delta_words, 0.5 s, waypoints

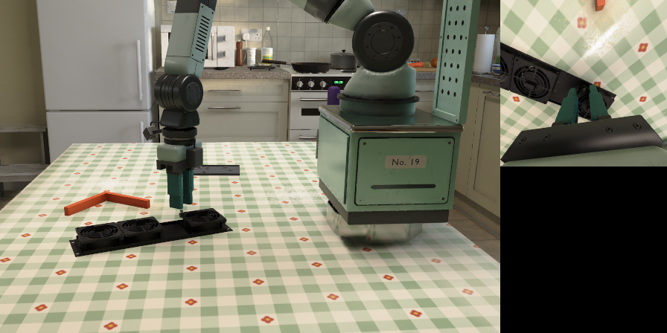R -139 345 1034, 0 100 0, 46 0 89, 24. Camera 400, 0 25 97, 100 -1 0

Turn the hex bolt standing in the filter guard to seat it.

R down 12 away 1 close 12
